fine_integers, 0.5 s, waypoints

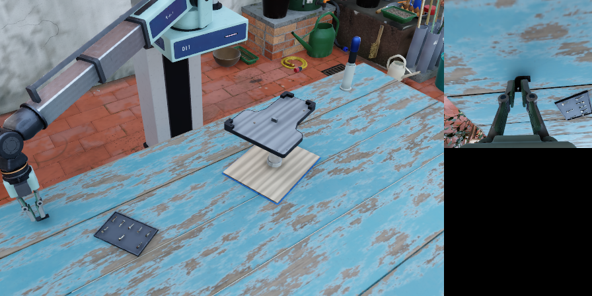R 483 -740 48, 17 1 -98, 5 100 2, 12. Base. Camera 1348 -706 878, -63 42 -65, 55 83 0
48292,-73989,4751,750,29657,271,1188,0,0,0

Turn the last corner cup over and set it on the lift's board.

47540,-73865,4340,430,25554,323,0,2,-10,0
